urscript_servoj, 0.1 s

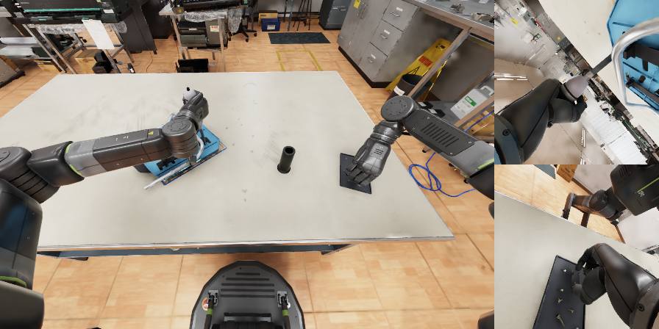R joints 81 57 -76 76 112 -110 -128, 443 -359 779, 0 6 -100, -87 50 3, 0, tips 17 36 106, 19 58 108, 7 43 74, -10 40 66, -21 39 59. L joints 86 43 -87 113 -3 -75 -4, 640 212 929, 73 67 -8, -66 74 14, 0, tips 36 -62 104, 20 -35 71, 6 -34 71, -9 -30 68, -21 -28 66. Torso joints 180. Base. Camera 158 0 1251, 59 1 -81, 1 -100 0
servoj([1.4215, 0.9866, -1.3208, 1.3243, 1.9586, -1.9178, -2.2368]) # right
rq_move(255) # right
set_thumb([0.017, 0.036, 0.106]) # right
set_index([0.019, 0.058, 0.108]) # right
set_middle([0.007, 0.043, 0.074]) # right
set_ring([-0.010, 0.040, 0.066]) # right
set_little([-0.021, 0.039, 0.059]) # right
servoj([1.5052, 0.7553, -1.5263, 1.9681, -0.0595, -1.3073, -0.0645]) # left
rq_move(255) # left
set_thumb([0.036, -0.062, 0.104]) # left
set_index([0.020, -0.035, 0.071]) # left
set_middle([0.006, -0.034, 0.071]) # left
set_ring([-0.009, -0.030, 0.068]) # left
set_little([-0.021, -0.028, 0.066]) # left
set_torso([0.180])
set_base([0.000, 0.000, 0.0000])

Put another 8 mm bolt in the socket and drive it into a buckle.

set_thumb([0.017, 0.037, 0.106]) # right
set_index([0.018, 0.058, 0.108]) # right
set_middle([0.007, 0.043, 0.075]) # right
servoj([1.5029, 0.7639, -1.5228, 1.9736, -0.0562, -1.3040, -0.0614]) # left
set_thumb([0.035, -0.066, 0.102]) # left
set_index([0.021, -0.046, 0.056]) # left
set_middle([0.005, -0.044, 0.055]) # left
set_ring([-0.011, -0.042, 0.049]) # left
set_little([-0.022, -0.041, 0.046]) # left
